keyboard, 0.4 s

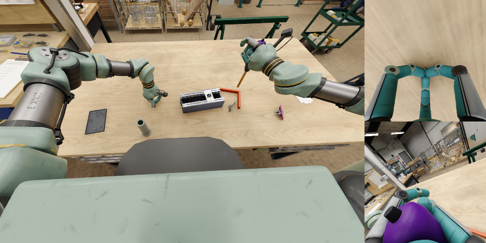R 243 278 517, -41 3 91, 42 89 16, 10, tips 0 1 138, -14 -8 57, 19 -13 85. L -169 593 460, 0 100 -1, 12 -1 -99, 1, tips 0 9 131, 7 -4 130, -7 -4 130. Base. Camera 590, 0 87 49, 100 0 0

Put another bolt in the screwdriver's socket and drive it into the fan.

R> a36 r6 w2 x10 index -1 0 -2 L> d1 r28 s1 i1 q1 l2 x1 index -1 0 0
